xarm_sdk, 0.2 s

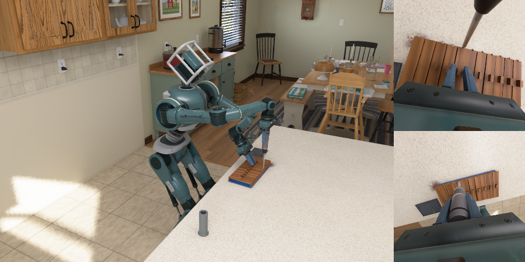R 534 4 220, 0 0 -100, -6 -100 0, 33. L 468 8 56, 58 -2 -81, -4 -100 0, 18. Base. Camera 1035 -1652 985, -45 80 -39, 87 49 0
right.set_servo_cartesian([533.6, 4.4, 220.4, 179.9, 0.0, -3.5])
right.set_gripper_position(252)
left.set_servo_cartesian([467.6, 8.4, 56.2, -180.0, -35.7, -2.2])
left.set_gripper_position(139)
base.move(0.0, 0.0, 0.0)

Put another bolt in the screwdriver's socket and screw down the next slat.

right.set_servo_cartesian([534.2, 4.4, 220.1, 179.9, -0.1, -3.5])
right.set_gripper_position(1)
left.set_servo_cartesian([467.6, 8.4, 51.7, -179.9, -35.7, -2.2])
base.move(0.0, -0.2, 0.0)
